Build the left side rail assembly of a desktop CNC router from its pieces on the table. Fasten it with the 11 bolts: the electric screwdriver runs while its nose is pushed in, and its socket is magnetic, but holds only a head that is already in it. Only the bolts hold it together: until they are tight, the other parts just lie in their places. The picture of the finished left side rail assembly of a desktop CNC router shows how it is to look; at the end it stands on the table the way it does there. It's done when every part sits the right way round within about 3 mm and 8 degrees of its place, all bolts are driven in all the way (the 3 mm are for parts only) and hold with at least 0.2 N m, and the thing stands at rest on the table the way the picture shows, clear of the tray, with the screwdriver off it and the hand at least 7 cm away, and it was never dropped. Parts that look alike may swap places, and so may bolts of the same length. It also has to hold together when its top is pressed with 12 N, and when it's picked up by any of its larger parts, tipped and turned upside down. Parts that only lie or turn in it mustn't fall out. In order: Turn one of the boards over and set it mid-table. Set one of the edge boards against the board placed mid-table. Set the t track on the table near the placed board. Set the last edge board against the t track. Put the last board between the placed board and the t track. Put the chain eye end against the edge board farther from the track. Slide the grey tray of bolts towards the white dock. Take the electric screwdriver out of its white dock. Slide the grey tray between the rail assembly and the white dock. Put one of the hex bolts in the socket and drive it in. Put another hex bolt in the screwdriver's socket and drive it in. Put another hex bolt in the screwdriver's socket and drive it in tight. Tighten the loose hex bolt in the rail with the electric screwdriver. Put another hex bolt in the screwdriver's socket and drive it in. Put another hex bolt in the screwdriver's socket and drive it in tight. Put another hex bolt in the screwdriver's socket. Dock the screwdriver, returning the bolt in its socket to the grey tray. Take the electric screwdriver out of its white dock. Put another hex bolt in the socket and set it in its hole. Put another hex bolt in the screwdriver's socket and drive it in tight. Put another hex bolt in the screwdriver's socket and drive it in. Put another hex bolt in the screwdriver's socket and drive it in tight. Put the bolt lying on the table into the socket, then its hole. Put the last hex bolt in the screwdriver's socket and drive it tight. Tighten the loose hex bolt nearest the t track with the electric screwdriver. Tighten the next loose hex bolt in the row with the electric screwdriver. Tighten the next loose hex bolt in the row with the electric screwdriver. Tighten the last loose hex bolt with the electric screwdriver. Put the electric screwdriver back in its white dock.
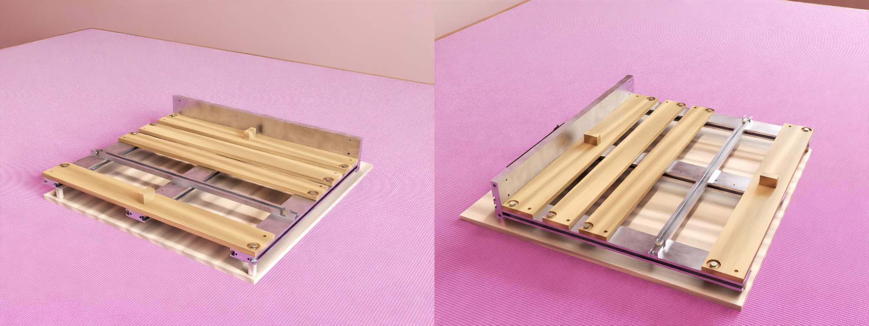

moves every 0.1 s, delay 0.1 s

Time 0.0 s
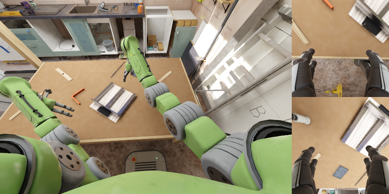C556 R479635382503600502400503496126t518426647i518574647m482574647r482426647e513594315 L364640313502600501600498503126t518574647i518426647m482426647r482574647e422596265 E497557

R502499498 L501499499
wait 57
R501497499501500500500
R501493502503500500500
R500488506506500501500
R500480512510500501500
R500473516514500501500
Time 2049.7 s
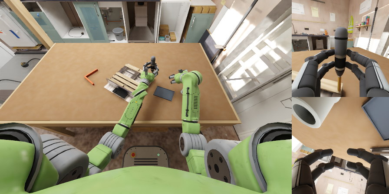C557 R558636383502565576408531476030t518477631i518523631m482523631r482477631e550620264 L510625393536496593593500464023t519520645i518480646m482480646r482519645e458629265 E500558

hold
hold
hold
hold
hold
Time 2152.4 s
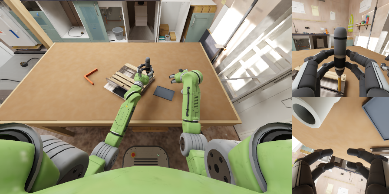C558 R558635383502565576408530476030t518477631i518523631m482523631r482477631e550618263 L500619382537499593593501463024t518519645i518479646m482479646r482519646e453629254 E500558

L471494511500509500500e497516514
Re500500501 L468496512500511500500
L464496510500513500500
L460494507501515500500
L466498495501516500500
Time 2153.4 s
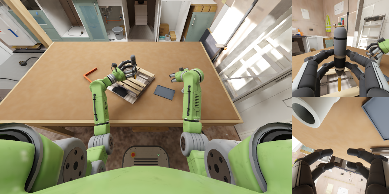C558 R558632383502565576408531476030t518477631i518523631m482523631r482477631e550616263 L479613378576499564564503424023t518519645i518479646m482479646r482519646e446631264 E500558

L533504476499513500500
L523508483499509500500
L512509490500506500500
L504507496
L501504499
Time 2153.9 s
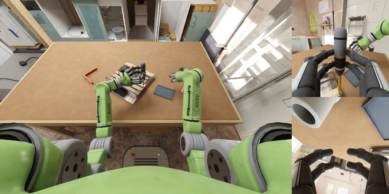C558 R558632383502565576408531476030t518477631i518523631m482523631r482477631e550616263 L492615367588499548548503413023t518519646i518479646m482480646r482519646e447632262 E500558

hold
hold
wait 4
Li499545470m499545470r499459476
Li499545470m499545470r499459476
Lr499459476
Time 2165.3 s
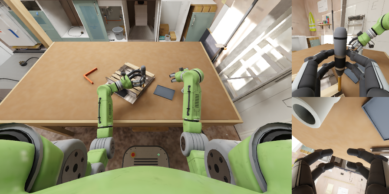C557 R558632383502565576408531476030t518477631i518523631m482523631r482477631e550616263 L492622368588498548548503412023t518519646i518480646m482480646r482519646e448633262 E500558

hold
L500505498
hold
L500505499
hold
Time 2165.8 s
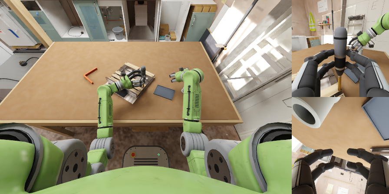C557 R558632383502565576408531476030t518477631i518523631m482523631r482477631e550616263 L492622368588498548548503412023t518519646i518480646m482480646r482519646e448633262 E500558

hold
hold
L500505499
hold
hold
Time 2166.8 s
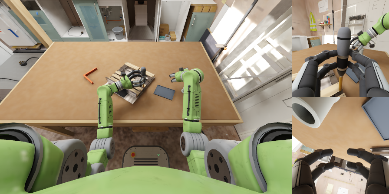C558 R558632383502565576408531476030t518477631i518523631m482523631r482477631e550616263 L492622368587498548549503413023t518525648i518486641m482485641r482524649e448633261 E500558

L501505499t501463480i499535480m499537480r499452469
Lt500465481i499538477m499539478r499453470
Li499540476m499541476r499455472
Lt500468483i499542474m499542474
Li499542474r499456473
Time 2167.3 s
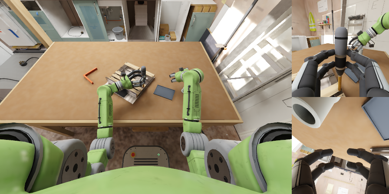C557 R558632383502565576408531476030t518477631i518523631m482523631r482477631e550616263 L492622368588498548548503412024t519520646i518481645m482481645r482520647e448633262 E500558

Li499542474r499456472
Li499542474
Li499542474
Li499542474
Lm499542475
hold
hold
hold
hold
hold
hold
hold
Lr500455472
Li500542475
hold
hold
hold
hold
hold
hold
Lr500455471
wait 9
Lm500542476
hold
hold
Lt499468483m500542475
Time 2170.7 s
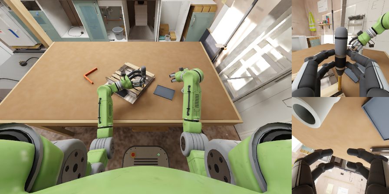C557 R558632383502565576408531476030t518477631i518523631m482523631r482477631e550616263 L492622368588498548548503412024t519520646i518481645m482480646r482520646e448633262 E500558

hold
hold
Lt500468483
hold
hold
hold
hold
hold
hold
hold
hold
hold
Li500542475
Lr500455471
hold
hold
hold
hold
hold
hold
hold
hold
hold
Lr500455470
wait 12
L500503499
L500499499
L500494499
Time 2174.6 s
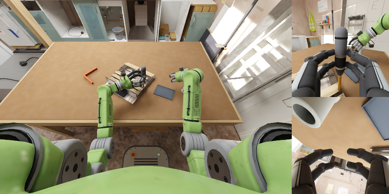C557 R558632383502565576408531476030t518477631i518523631m482523631r482477631e550616264 L492622368588498548548503412024t519520646i518480645m482480646r482520646e448633262 E500558

L499489498
L497482496500502500500
L494479491500505499500
L489486486500509499500
L487493484500510499500
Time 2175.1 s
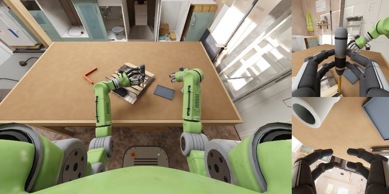C558 R558632383502565576408530476030t518477631i518523631m482523631r482477631e550616263 L490616365590499543543502410024t518520646i518480645m482480646r482520646e447632262 E500558

L488500486499509499500
L491504489499507500500
L496505494
L500505498
hold
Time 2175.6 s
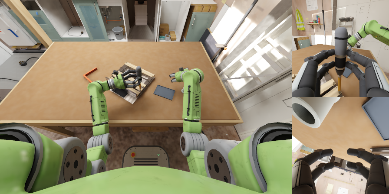C558 R558632383502565576408531476030t518477631i518523631m482523631r482477631e550616263 L486617359595499533533501405024t518520646i518480645m482480646r482520646e445631265 E500558

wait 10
Lm499543475
Lm499543475
Lm499543475
Li499542475m499543475
Li499542475
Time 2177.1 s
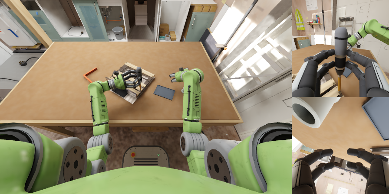C558 R558632383502565576408531476030t518477631i518523631m482523631r482477631e550616263 L486617360595499532532501405024t518520646i518480646m482480646r482519646e445631265 E500558

Li499542475r499456470
Li499542475r499456470
Li499542475m499543474r499456470
Li499543475m499544474r499456470
Li499543475
Li499543475r499456471
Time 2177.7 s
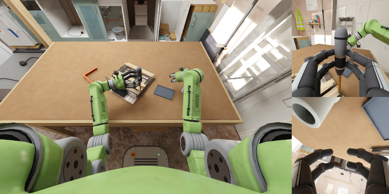C558 R558632383502565576408531476030t518477631i518523631m482523631r482477631e550616263 L486617360595499532532501405024t518520645i518480646m482480646r482519646e445631265 E500558

Li499543474m499544474r499456471
Li499543474m499544474r499456471
Li499543474m499544474r499456471
Li499543474m499544474r499456471
Li499543474m499544474r499456471
Li499543474m499544474r499456471
Li499543474m499544474r499456471
Li499543474m499544474r499456471
Li499543474m499544474r499456471
Li499543474m499544474r499456471
Li499543474m499544474r499456471
Li499543474m499544474r499456471
Li499543474m499544474r499456471
Li499543474m499544474r499456471
Lt500469484i499543474m499544474r499456471
Li499543474m499544474r499456471
Li499543474m499544473r499456471
L500500498i499543474m499544473r499456471
L500501497i499543474m499544473r499456471
L500502498i499543474m499544473r499456471
L500502499i499543474m499544473r499456471
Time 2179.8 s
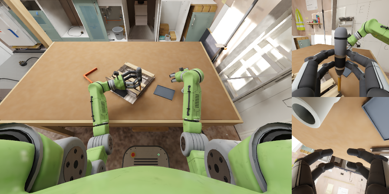C558 R558632383502565576408531476030t518477631i518523631m482523631r482477631e550616263 L486618359595499532532501405024t518519645i518480646m482480646r482519646e445632264 E500558

L500502499i499543474m499544473r499456471
L500502499i499543474m499544473r499456471
L500502499i499543474m499544473r499456471
Li499543474m499544473r499456471
Li499543474m499544473r499456471
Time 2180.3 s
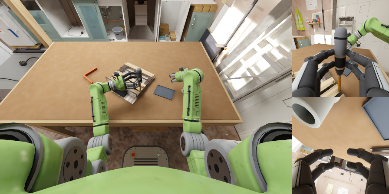C558 R558632383502565576408531476030t518477631i518523631m482523631r482477631e550616263 L486619359595499532532501405024t518519645i518480646m482480646r482519646e445632264 E500558

Li499543474m499544473r499456471
Li499543474m499544473r499456471
Li499543474m499544473r499456471
Li499543474m499544473r499456471
Li499543474m499544473r499456471
Li499543474m499544473r499456471
Li499543474m499544473r499456471
Li499543474m499544473r499456471
Li499543474m499544473r499456471
Li499543474m499544473r499456471
Li499543474m499544473r499456471
Li499543474m499544473r499456471
Li499543474m499544473r499456471
Li499543474m499544473r499456471
Li499543474m499544473r499456471
Li499543474m499544473r499456471
Lt501470485i499543474m499544473r499456471
Li499543474m499544473r499456471
Li499543474m499544473r499456471
Li499544474m499544473r499456471
Li499544474m499544473r499456471
Li499544474m499544473r499456471
Li499544474m499544473r499456471
Li499544473m499544473r499456471
Lt500470485i499544473m499544473r499456471
Li499544473m499544473r499456471
Li499544473m499544473r499456471
Li499544473m499544473r499456471
Li499544473m499544473r499456471
Li499544473m499544473r499456471
Li499544473m499544473r499456471
Li499544473m499544473r499456471
Li499544473m499544473r499456471
Li499544474m499544473r499456472
Li499544474m499544473r499456472
Li499544473m499544473r499456471
Li499544473m499544473r499456471
Li499544473m499544473r499456471
L500500500i499544473m499544472r499456471
L500502500i499544473m499544472r499456471
L500504499i499544473m499544472r499456471
L500505499i499544473m499544472r499456471
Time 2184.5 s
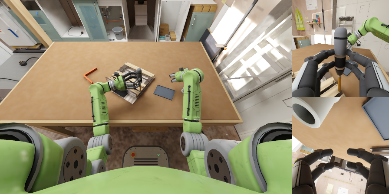C558 R558632383502565576408531476030t518477631i518523631m482523631r482477631e550616263 L486620360595499532532501405024t519519645i518480646m482480646r482519646e445632264 E500558

L500506499i499544473m499544472r499456471
Li499544473m499544472r499456471
L500503499i499544473m499544472r499456471
Li499544473m499544472r499456471
Li499544473m499544472r499456471
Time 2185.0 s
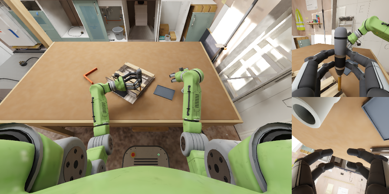C557 R558632383502565576408531476030t518477631i518523631m482523631r482477631e550616263 L486621360595499532532501405024t519519645i518480646m482480646r482519646e445632264 E500558

Li499544473m499544472r499456471
Li499544473m499544472r499456471
L500503499i499544473m499544472r499456471
Li499544473m499544472r499456471
L500503499i499544473m499544472r499456471
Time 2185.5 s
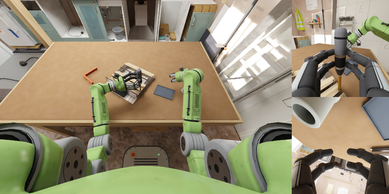C557 R558632383502565576408531476030t518477631i518523631m482523631r482477631e550616263 L486621360595499532532501405024t519519645i518480646m482480646r482519646e445632264 E500558

L500504499i499544473m499544472r499456471
Li499544473m499544472r499456471
Li499544473m499544472r499456471
L500503499i499544473m499544472r499456471
L500504499i499544473m499544472r499456471
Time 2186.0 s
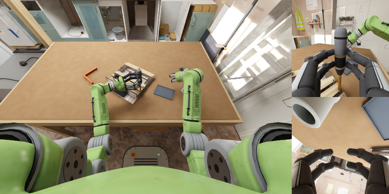C557 R558632383502565576408531476030t518477631i518523631m482523631r482477631e550616263 L486622360595498532532501405024t519519645i518480646m482480646r482519646e445632264 E500558

Li499544473m499544472r499456471
Li499544473m499544472
Li499544473m499544472
L500504499i499544473m499544472
Li499544473m499544472
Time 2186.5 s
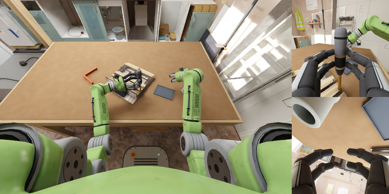C557 R558632383502565576408531476030t518477631i518523631m482523631r482477631e550616263 L486622360595498532532501405024t519519645i518480646m482480646r482519646e445632264 E500558

Li499544473m499544472
Li499544473m499544472
Li499544473
L500504499
hold
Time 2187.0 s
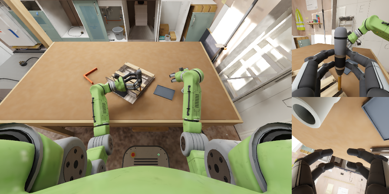C557 R558632383502565576408531476030t518477631i518523631m482523631r482477631e550616263 L486622360595498532532501405024t519519645i518480646m482480646r482519646e445633264 E500558

hold
Li499542475m499543474
L500504498499501500500t499466482i499537480m499538479r500453468
hold
Li500538479m500539478
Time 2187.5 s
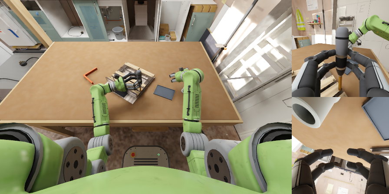C557 R558632383502565576408531476030t518477631i518523631m482523631r482477631e550616263 L486622360594498533533501406023t519522647i518483644m482482644r482522647e445633264 E500558

Lt500467483i500540478m500541477
Lt500469484i500542475m500543474r500455470
L500504499t500470485i500543474
Lm500544473r500456471
hold
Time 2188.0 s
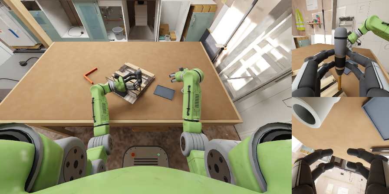C557 R558632383502565576408531476030t518477631i518523631m482523631r482477631e550616263 L486623360595498532532501405024t519519646i518480646m482480646r482519646e445633264 E500558

hold
hold
hold
hold
hold
hold
Li500544473
hold
hold
hold
hold
hold
hold
hold
hold
hold
hold
hold
hold
hold
hold
hold
hold
hold
hold
hold
hold
hold
hold
hold
Lr500456472
hold
hold
hold
hold
hold
hold
hold
hold
hold
hold
hold
hold
Lm500544472
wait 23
L501500499
L501495498
L500489498
L500483497r500457472
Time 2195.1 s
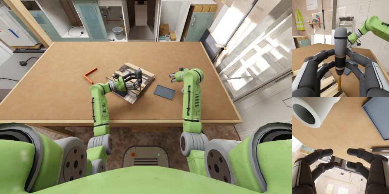C557 R558632383502565576408531476030t518477631i518523631m482523631r482477631e550616263 L486622360595499532532501405023t519519646i518480646m482480646r482519646e445632264 E500558

L500481497
L500487498
hold
L500497500
hold
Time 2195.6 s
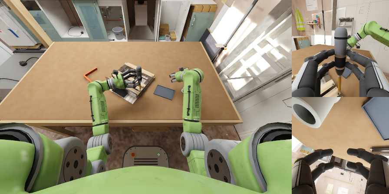C558 R558632383502565576408531476030t518477631i518523631m482523631r482477631e550616263 L486615359595499532532501405023t519519646i518480646m482480646r482519646e445631265 E500558

hold
hold
hold
hold
hold
Li500544472
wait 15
Lr500457473
hold
hold
hold
hold
hold
hold
hold
hold
hold
hold
hold
hold
hold
hold
R500497499 L500497499
R500491499e500492501 L500491499e500492501
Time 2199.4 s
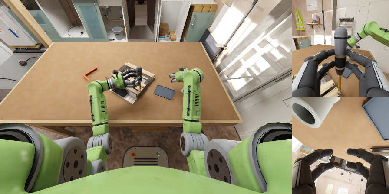C558 R558632383502565576408531476030t518477631i518523631m482523631r482477631e550616263 L486615359595499532532500405023t519519646i518480646m482480646r482519646e445631265 E500558

R500483499e500483500 L500483499e500483500
R500476499e500476500 L500476498e500476500
R500473499e500473500 L500473498e500473500
R500473499e500473501 L500472499e500473501
R500476499e500477500 L500475499e500476501
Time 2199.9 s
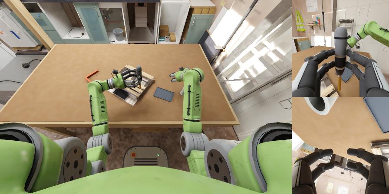C558 R558631383502565576408531477030t518477631i518523631m482523631r482477631e550615263 L486614359595499532532500405023t519519646i518480646m482480646r482519646e445630265 E500558

R500483499 L500482499e500483501
R500491499 L500491499
hold
hold
hold
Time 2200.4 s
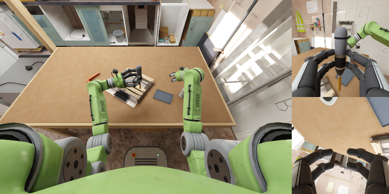C558 R558631383502565576408531476030t518477631i518523631m482523631r482477631e550615263 L486614359595499532532500405023t519519646i518480646m482480646r482519646e445630265 E500558

hold
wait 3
B500500496
B500500484
B500500467
B500500451
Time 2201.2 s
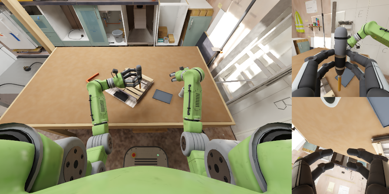C558 R558630383502565576408531477030t518477631i518523631m482523631r482477631e550615263 L486614359595499532532500405023t519519646i518480646m482480646r482519646e445630265 E500558

B500500440
B500500434
B501500434
B501501440
B500501450
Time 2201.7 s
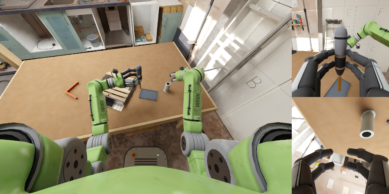C558 R558630383502565576408530476030t518477631i518523631m482523631r482477631e550615263 L486613359595499532532500405023t519519646i518480646m482480646r482519646e445630265 E500558

B500500463
B500500480
hold
hold
hold
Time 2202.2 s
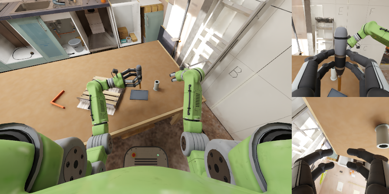C558 R557630383502565576408530476030t518477631i518523631m482523631r482477631e550615263 L486613359595499532532500405023t519519646i518480646m482480646r482519646e445630265 E500558

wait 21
Lm500545471
hold
hold
hold
hold
hold
hold
hold
hold
hold
hold
hold
hold
hold
hold
hold
hold
hold
hold
hold
hold
Li500544471
hold
hold
Li500544472r500457474
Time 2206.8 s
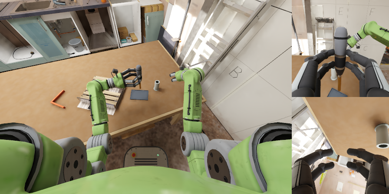C558 R558630383502565576408531476030t518477631i518523631m482523631r482477631e550615263 L486613359595499532532500405023t519519646i518480646m482480646r482519646e445630265 E500558

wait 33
L501499500
L507498503500499500500
L514497507500498500500
L525498514500496500500
L534499521501495500500
L540498525501494500500
